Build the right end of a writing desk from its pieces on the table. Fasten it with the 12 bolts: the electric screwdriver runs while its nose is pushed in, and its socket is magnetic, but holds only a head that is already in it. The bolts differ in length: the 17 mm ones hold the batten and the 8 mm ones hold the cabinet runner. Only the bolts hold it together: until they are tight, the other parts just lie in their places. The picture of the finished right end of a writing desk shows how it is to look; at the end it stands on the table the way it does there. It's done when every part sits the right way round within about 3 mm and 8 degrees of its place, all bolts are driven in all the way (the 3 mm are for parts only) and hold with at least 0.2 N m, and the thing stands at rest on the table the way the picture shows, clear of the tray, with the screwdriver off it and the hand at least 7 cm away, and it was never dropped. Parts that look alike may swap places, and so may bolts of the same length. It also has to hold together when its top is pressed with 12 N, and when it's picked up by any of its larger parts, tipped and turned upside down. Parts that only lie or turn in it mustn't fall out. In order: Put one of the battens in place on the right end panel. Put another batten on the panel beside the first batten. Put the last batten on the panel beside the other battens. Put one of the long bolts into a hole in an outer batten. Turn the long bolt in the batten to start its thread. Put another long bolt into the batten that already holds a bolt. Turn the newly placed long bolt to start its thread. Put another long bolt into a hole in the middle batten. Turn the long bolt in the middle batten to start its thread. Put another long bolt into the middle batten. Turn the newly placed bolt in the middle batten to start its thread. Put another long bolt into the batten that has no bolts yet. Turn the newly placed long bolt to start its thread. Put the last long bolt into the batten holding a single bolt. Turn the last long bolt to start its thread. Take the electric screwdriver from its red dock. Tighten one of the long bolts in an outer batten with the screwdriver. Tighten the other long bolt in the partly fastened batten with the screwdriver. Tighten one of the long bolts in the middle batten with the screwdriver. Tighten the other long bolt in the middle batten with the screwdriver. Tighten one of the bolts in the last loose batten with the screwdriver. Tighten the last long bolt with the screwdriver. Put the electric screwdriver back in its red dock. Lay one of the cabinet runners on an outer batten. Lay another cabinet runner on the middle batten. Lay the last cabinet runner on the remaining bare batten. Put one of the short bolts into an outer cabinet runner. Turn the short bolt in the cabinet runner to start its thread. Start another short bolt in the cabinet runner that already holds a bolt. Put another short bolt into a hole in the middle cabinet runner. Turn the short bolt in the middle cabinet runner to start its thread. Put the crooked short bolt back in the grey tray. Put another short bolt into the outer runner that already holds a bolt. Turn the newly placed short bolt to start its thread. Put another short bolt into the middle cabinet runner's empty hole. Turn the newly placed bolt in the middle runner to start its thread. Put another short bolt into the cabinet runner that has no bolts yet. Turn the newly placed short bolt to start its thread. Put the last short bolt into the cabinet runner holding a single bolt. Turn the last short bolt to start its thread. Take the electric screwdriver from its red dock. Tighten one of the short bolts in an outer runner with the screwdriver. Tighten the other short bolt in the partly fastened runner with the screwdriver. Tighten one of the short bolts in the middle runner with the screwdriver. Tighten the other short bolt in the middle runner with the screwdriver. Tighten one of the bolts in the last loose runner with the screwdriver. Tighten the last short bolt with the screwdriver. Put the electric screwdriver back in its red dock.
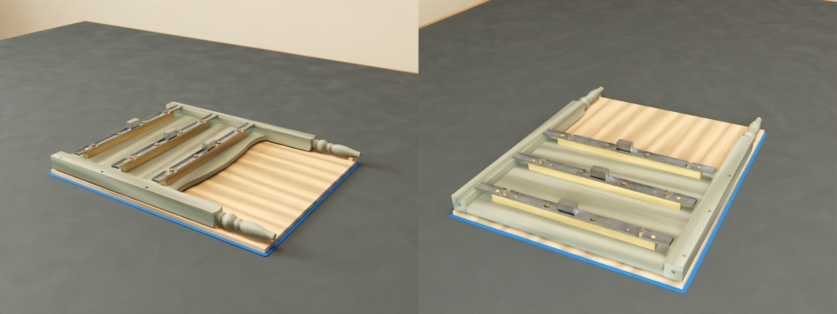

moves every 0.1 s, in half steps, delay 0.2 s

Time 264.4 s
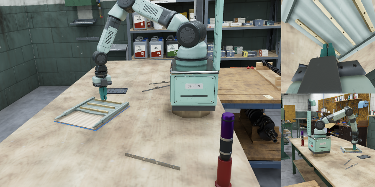C519 R444622585500600499404499471006e485493592

R501502502499596498500
R501500502499594498500
R501502502501594497500
R500502500502596499500
R501502502502596499500
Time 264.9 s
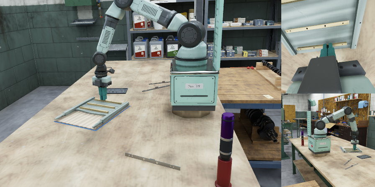C519 R443622585500600499423500563006e483491584

R501502502500594500500
R501502502499592498500
R501502502501594497500
R501502502502596499500
R501500502502594499500
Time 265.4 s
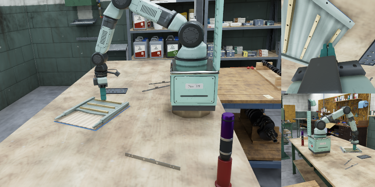C519 R443622585500600499492501600006e480491575

R501500502500594500500
R500502500500596500500
R500502500502594499500
R500502500502592499500
R501502502500594500500
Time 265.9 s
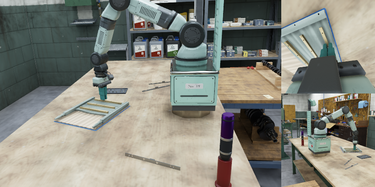C519 R444622585500600500578500562006e479492566

R501502502500594500500
R501502502500594500500
R501502502502594499500
R501500502502596499500
R501502502503594501500
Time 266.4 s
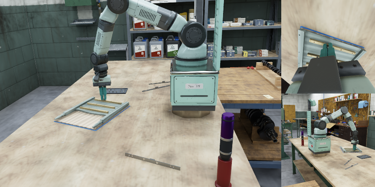C519 R444622585501600499598499479006e477494558

R501502502503594501500
R501502502502594499500
R501500502502592499500
R501502502502590499500
R501502502502580499500
